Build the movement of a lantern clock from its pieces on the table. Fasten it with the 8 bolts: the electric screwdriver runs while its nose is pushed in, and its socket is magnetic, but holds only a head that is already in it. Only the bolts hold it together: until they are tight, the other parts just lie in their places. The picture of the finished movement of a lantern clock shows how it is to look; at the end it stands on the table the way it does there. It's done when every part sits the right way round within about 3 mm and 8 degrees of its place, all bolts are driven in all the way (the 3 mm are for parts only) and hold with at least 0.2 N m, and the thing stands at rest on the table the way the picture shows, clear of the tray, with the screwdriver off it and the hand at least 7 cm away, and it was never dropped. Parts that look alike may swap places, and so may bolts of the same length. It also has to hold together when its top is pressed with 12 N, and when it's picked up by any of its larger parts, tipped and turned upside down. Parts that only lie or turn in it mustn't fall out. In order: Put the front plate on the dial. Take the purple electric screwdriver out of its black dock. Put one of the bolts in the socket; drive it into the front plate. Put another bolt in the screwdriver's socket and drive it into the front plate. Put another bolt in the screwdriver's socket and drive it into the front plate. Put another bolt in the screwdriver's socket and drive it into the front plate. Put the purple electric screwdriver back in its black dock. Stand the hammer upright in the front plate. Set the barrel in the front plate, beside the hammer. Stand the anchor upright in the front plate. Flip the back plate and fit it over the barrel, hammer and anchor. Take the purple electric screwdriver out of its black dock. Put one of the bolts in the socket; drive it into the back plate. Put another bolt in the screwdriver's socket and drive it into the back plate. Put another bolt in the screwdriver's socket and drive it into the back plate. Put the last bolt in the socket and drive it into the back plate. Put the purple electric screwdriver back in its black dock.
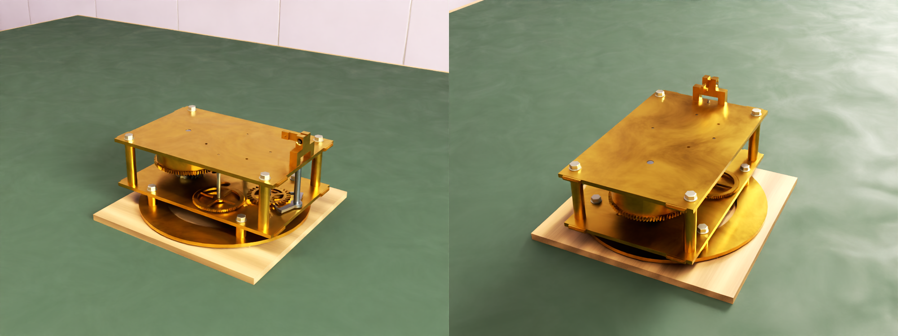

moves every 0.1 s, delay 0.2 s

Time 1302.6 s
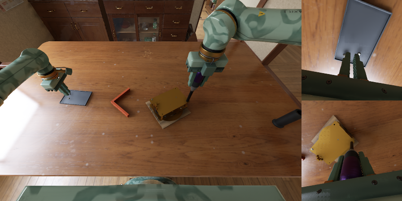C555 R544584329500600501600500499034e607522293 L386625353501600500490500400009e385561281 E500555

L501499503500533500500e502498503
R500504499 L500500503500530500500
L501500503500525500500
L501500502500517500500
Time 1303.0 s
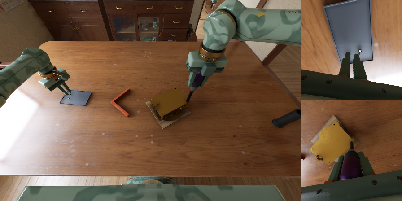C555 R544584330500600500600500499034e607523293 L386625354500600499445500416009e386562282 E500555

L501499502501509500500
L500499502501504500500
hold
hold
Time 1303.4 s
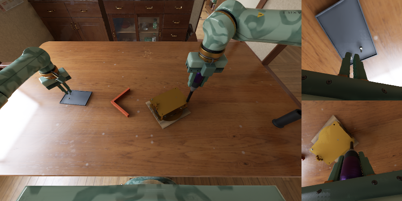C555 R544585329500600500600500499034e607523293 L386625355500600500428500430009e387562283 E500555

hold
hold
hold
hold
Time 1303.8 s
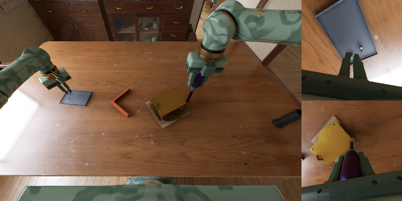C555 R544585329500600500600500499034e607523293 L386625355500600500428500431009e387562283 E500555

hold
hold
hold
hold
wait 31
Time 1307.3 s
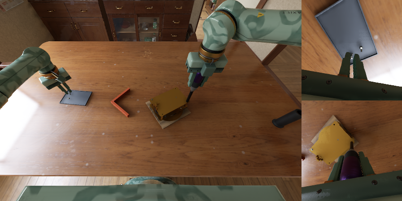C555 R544585329500600500600500499034e607523293 L386625355500600500428500431009e387562283 E500555

hold
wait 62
R500502499 L500502499500502501500
R500500499 L500505499500504501500
R500497499 L500509499500506500500
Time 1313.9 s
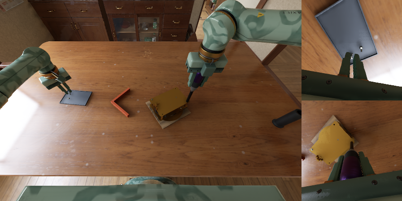C555 R544585329500600500600500499034e607523293 L386625355500600500427500431009e387562283 E500555

R500494499 L500510499500506500500
R499489499 L499509499500505500500
R497482499 L498507498500503500500
R491480499 L499504498
